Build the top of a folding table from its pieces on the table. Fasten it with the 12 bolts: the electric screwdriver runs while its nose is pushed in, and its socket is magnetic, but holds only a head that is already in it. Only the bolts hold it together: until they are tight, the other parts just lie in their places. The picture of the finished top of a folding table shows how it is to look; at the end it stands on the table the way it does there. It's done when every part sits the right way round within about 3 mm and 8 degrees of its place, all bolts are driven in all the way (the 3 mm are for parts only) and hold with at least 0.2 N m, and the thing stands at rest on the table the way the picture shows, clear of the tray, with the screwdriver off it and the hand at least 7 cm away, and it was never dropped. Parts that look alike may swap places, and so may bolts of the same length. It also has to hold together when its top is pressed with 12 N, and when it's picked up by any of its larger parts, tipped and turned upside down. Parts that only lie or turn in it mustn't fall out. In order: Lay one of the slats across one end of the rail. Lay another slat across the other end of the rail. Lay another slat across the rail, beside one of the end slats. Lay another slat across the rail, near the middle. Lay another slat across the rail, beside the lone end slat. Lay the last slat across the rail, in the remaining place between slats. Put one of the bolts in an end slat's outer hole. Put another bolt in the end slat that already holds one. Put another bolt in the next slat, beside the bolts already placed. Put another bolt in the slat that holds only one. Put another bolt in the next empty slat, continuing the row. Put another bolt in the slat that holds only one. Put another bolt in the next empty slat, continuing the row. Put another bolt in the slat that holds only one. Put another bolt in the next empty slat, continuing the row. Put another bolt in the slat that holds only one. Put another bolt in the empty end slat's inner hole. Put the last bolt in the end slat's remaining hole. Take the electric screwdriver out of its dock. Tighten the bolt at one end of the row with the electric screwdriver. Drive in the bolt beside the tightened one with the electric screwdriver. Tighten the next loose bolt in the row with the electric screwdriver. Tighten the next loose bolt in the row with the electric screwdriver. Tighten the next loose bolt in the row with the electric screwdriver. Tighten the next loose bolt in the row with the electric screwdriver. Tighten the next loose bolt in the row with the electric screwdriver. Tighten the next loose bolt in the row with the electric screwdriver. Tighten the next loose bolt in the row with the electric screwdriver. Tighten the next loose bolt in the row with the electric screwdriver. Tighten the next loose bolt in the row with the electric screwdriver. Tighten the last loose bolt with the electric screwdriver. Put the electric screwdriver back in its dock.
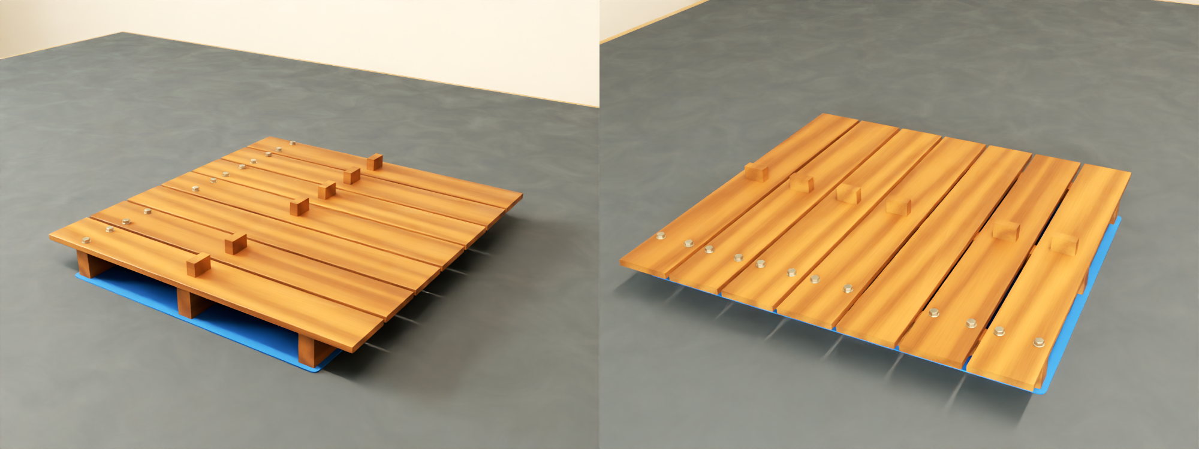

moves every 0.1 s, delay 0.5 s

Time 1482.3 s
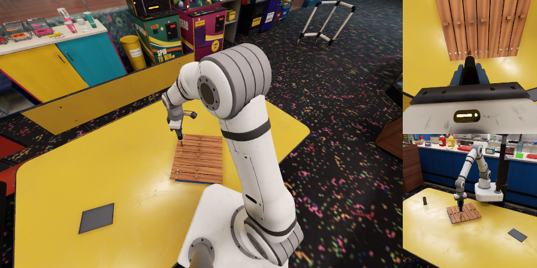C554 R470648361500600500490500400029e511533303 E522555

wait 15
R500504500
R500502500
R500498500
R500493499
R500491498
R500489496
R500490491
R499495487
R498499487
R499501489
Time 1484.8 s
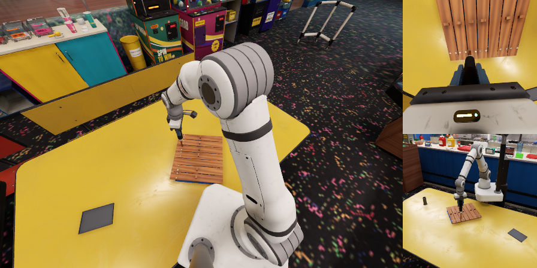C555 R470647360500600500490500400029e512532301 E522555

R500502493
R500502497
hold
hold
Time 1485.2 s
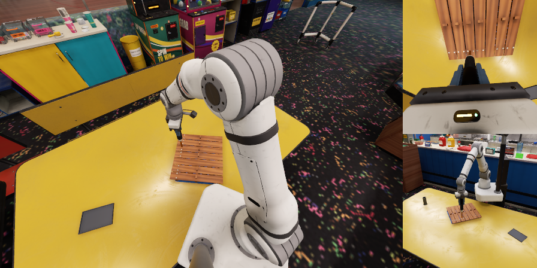C555 R470644356500600500490500400029e513530298 E522555

hold
hold
hold
hold
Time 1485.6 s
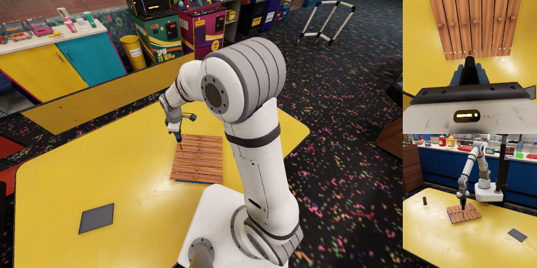C555 R469645354500600500490500400029e513529297 E522555

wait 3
R500501500
R500504499
R499507499
R500510499
hold
hold
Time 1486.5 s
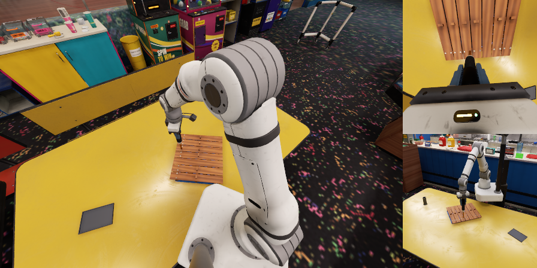C555 R469645354500600500490500400029e513530297 E522555

hold
R500506500
hold
R500504500
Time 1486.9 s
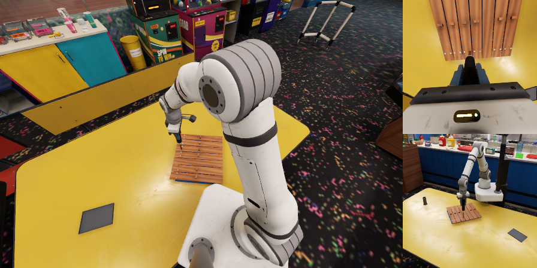C554 R469647354500600500490500400029e512530298 E522555

R500505500
hold
R500505500
R500505500
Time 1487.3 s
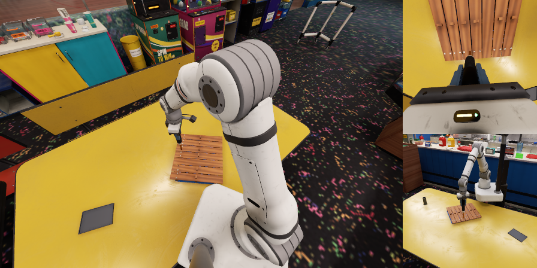C554 R469647354500600500490500400029e512530298 E522555

hold
R500506500
hold
R500505500
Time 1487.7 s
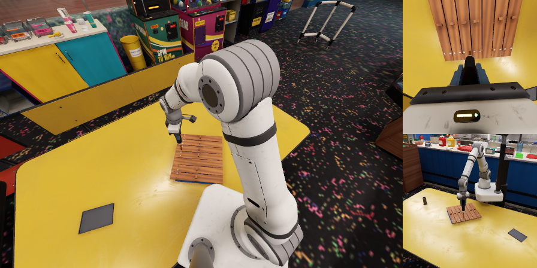C554 R469647354500600500490500400029e512530298 E522555

hold
hold
R500505500
R500506500
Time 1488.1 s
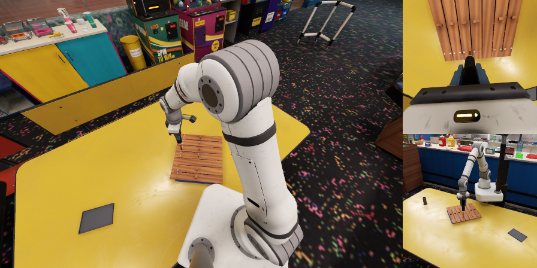C554 R469648354500600500490500400029e512531299 E522555

hold
hold
R500505500
hold
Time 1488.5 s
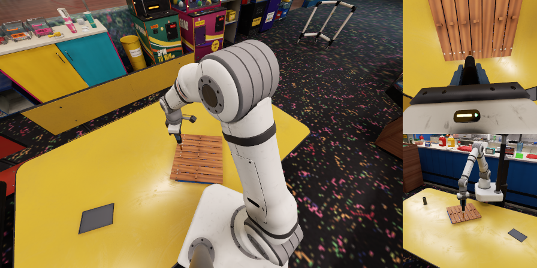C554 R469648354500600500490500400029e512530299 E522555

hold
R500505500
hold
R500506500
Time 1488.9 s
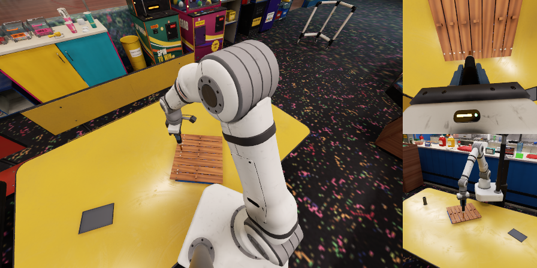C554 R469648354500600500490500400029e511531299 E522555

hold
hold
R500505500
hold
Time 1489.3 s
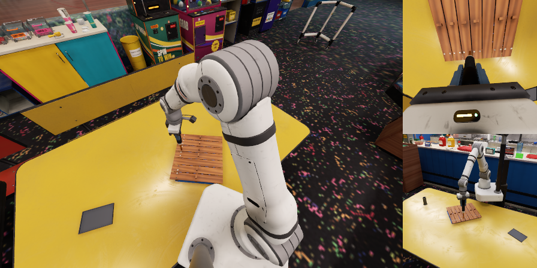C554 R469648354500600500490500400029e511531299 E522555

hold
R500505500
R500506500
hold
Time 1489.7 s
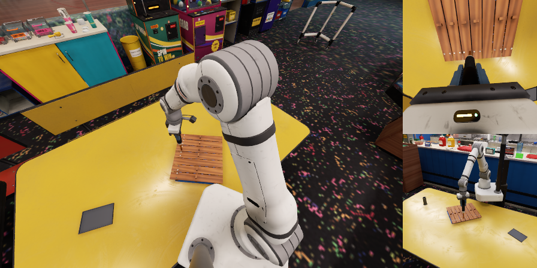C554 R469648354500600500490500400029e511531299 E522555

hold
R500505500
hold
hold
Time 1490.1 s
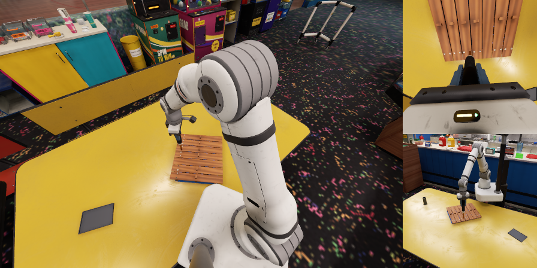C554 R469648354500600500490500400029e511531299 E522555

R500505500
hold
R500506500
hold
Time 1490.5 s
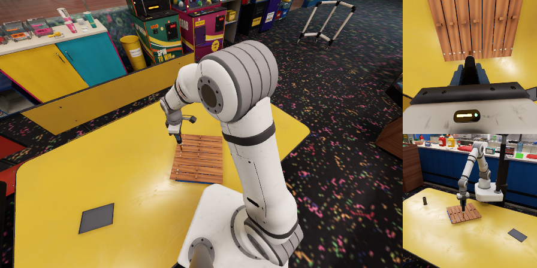C554 R469648354500600500490500400029e511531299 E522555

hold
hold
hold
hold
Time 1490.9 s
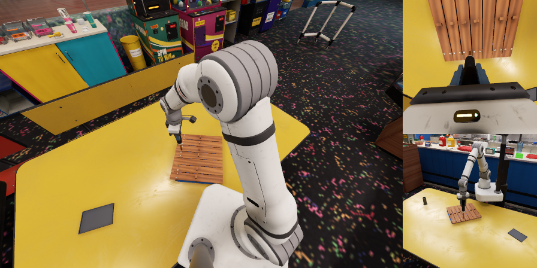C554 R469648354500600500490500400029e511531299 E522555

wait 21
R500505500
R500503500
R500499500
R500495500
R500492499
R500489498
R500489494
R500493490
R499498489
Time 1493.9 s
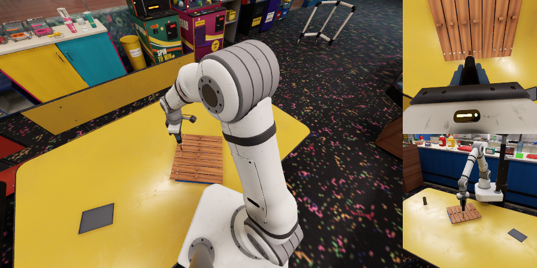C554 R469647354500600500490500400029e512530298 E522555

R499501491
R499502494
R499502497
R500500499
